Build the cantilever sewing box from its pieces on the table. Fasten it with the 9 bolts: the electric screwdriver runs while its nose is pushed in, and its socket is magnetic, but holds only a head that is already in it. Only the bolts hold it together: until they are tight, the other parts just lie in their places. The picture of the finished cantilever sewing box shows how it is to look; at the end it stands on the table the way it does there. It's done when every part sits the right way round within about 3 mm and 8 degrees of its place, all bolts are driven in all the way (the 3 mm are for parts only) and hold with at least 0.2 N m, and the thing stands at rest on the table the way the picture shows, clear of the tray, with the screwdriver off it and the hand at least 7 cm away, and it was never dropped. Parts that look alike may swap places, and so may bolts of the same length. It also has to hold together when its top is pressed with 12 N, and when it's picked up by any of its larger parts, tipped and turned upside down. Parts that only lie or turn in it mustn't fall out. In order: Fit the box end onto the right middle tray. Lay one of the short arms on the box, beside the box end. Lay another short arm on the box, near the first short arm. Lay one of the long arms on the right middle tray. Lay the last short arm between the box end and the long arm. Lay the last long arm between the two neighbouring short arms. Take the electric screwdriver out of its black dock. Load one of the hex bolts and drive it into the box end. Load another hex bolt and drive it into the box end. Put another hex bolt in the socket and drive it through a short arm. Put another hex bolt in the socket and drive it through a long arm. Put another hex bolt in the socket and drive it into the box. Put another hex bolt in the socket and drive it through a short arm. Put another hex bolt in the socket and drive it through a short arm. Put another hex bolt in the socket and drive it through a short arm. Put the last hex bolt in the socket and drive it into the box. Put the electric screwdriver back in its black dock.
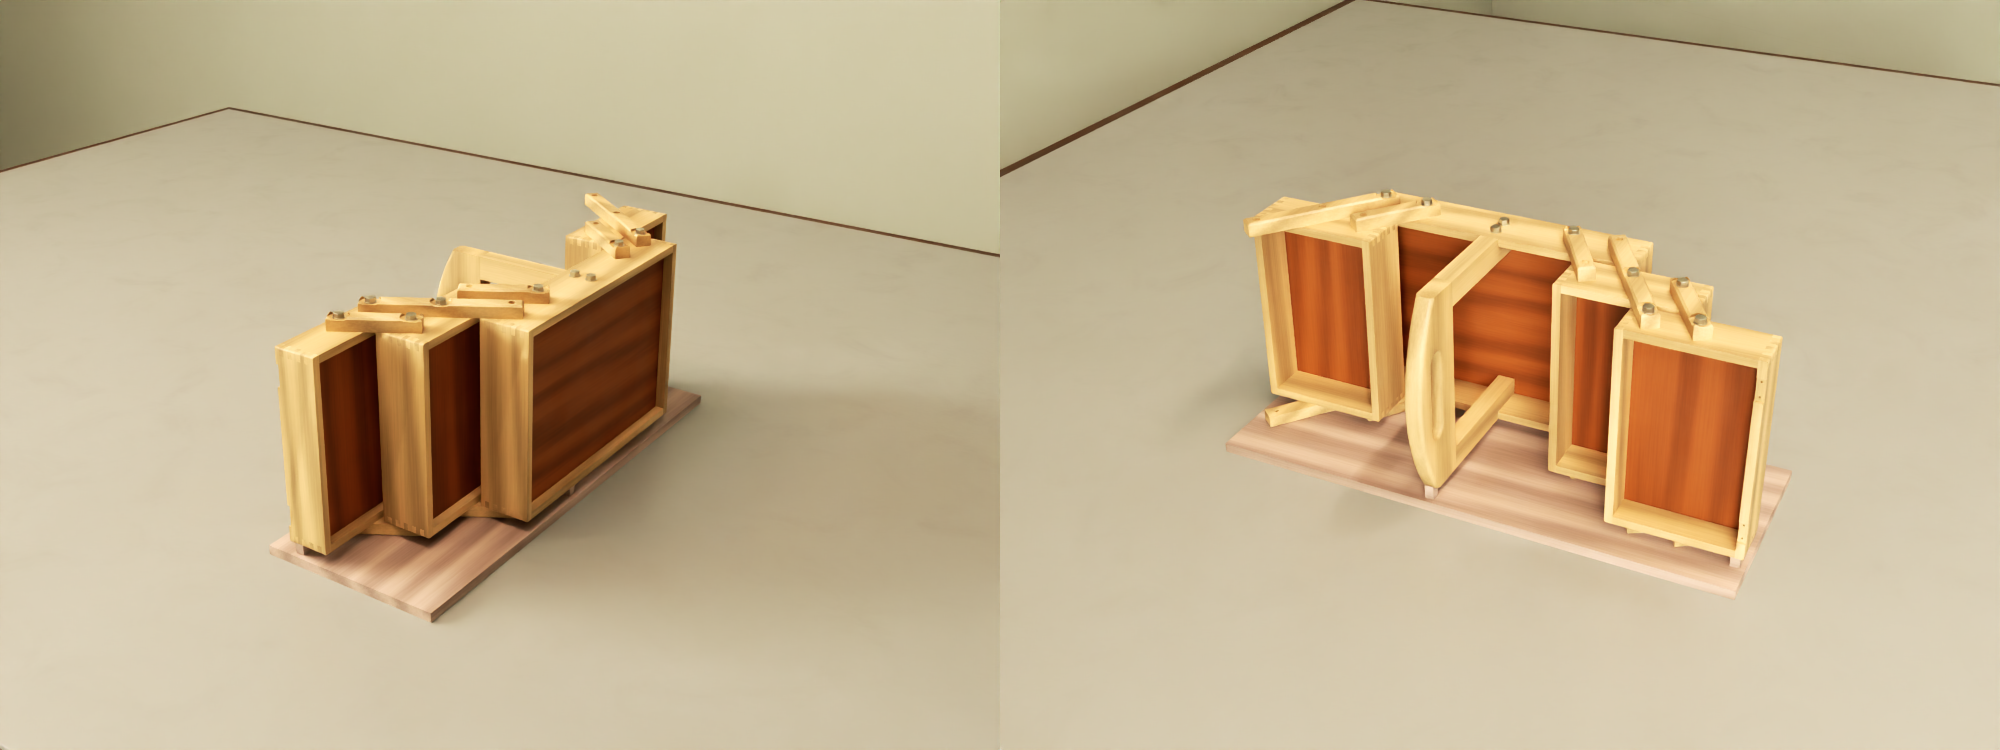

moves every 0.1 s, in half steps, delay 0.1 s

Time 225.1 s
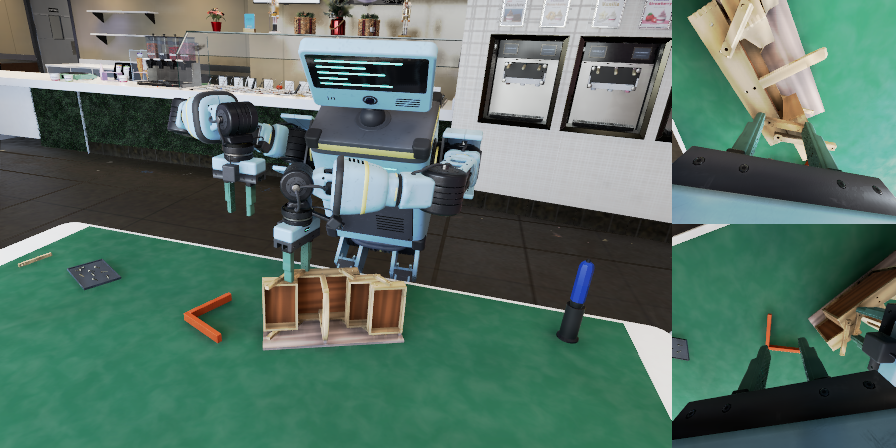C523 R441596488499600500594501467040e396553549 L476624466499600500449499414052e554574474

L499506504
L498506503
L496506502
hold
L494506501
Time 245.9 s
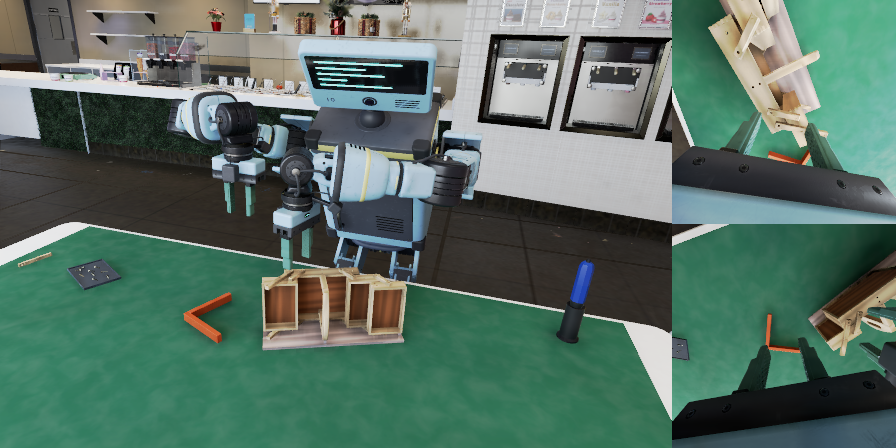C523 R441596488499600500594501467040e395553549 L476616466499600499450499414061e552569474

R497502500 B507481500
B510475500
B512471500
B513468500
B514466500
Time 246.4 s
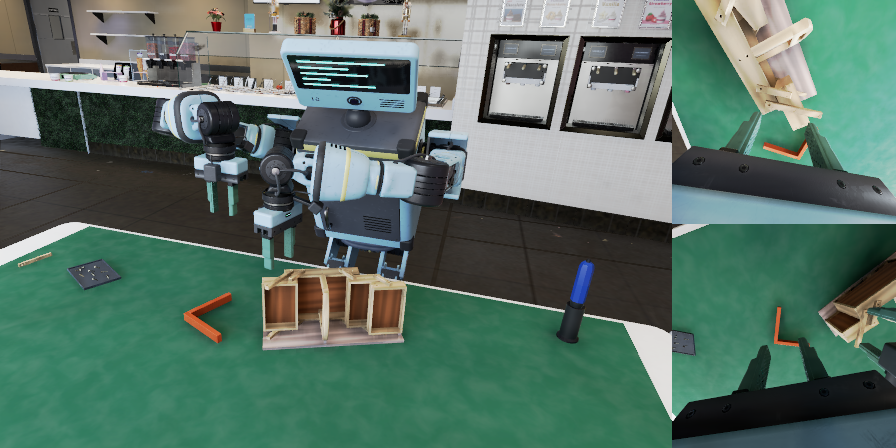C523 R428596487499600500594501467040e380553548 L463616465500600499450499414061e537569473

B514465500
B514466500
B514468500
B512471499
B510474499
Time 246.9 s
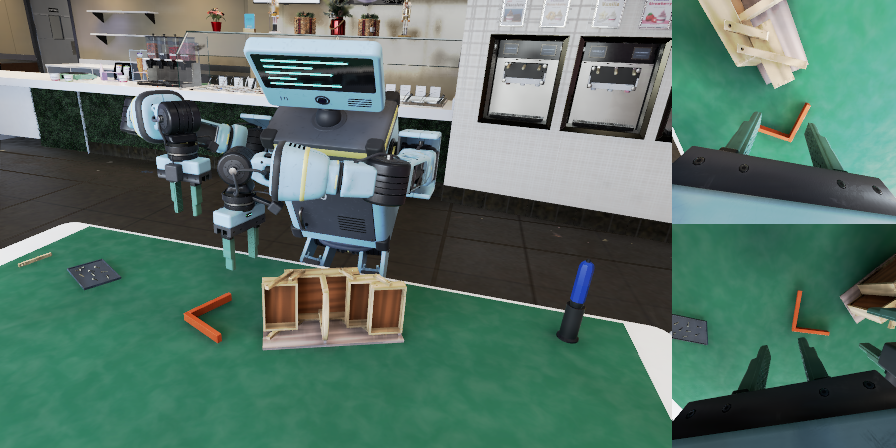C523 R406597485500600500594501466040e360553546 L441616463500600500449499414061e518569471

B509479500
B507485501
B504491500
hold
hold
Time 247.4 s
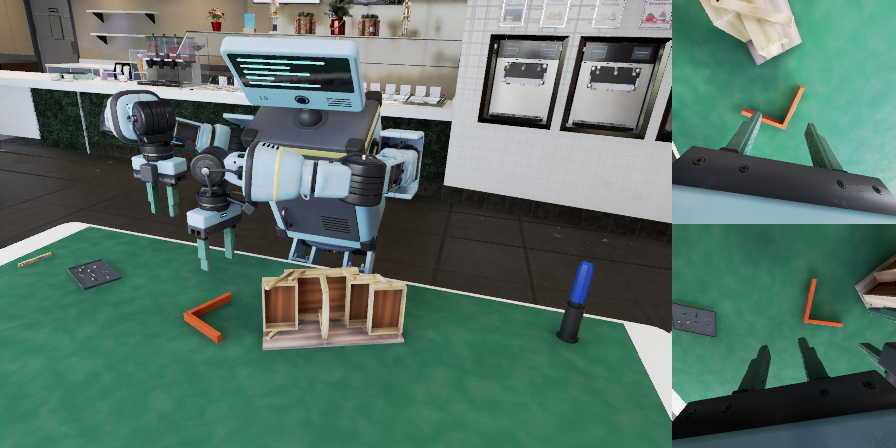C523 R398597485500600500594500466040e352553546 L433616462500600500449500414061e510569470

hold
L500500500
hold
hold
hold
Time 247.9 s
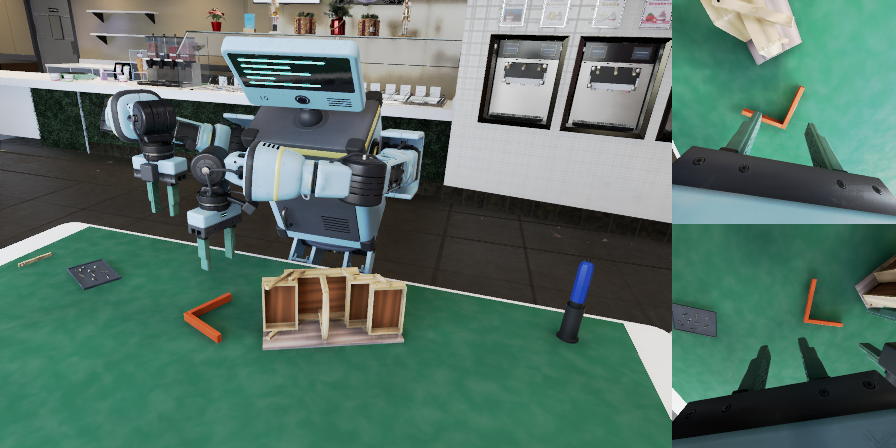C523 R398596485499600500594501466040e353553546 L433616462500600500449499414061e510569470

hold
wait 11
R489504505
R472512512
R448524525500502500500
R427534535500504500500
